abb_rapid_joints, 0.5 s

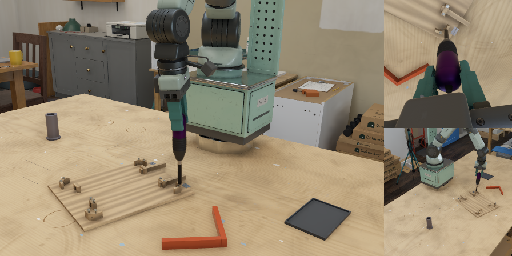R joints -24 32 -12 116 17 40 68, 386 94 198, -13 5 -99, -92 -38 10, 34. Camera 1094 614 485, -78 -53 -33, -57 82 2
MoveAbsJ [-24.4,32.1,-11.7,115.8,17.3,40.5,68.2], vmax, fine, tool0;
g_MoveTo 34.4;

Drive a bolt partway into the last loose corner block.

MoveAbsJ [-25.2,42.3,-13.0,98.6,14.6,58.6,73.3], vmax, fine, tool0;
g_MoveTo 0.0;
